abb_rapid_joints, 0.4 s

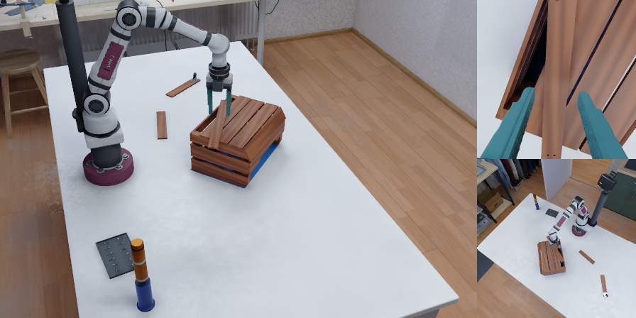R joints 11 20 99 -20 73 87, 383 -73 213, 0 1 -100, 88 -47 0, 48. Camera -82 -1475 1144, 28 74 -61, 94 -35 2
MoveAbsJ [11.1,19.8,98.5,-19.6,72.8,86.6], vmax, fine, tool0;
g_MoveTo 48.5;

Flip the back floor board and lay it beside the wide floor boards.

MoveAbsJ [10.7,20.6,99.5,-19.6,70.7,86.9], vmax, fine, tool0;
